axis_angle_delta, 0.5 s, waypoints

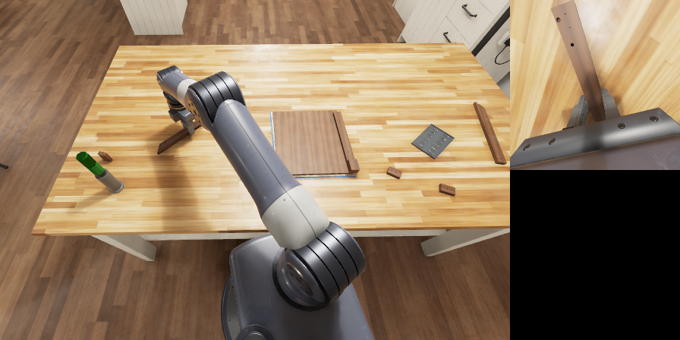R 660 257 775, 0 0 -100, -85 -53 0, 28. Base. Camera 8 140 1480, 50 -11 -86, -22 -98 0

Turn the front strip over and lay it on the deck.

position: -1.6 -0.9 2.2; rotation: 0.03 0.05 -1.00 0.2; gripper: 1.8
base: 0.0 0.0 0.0
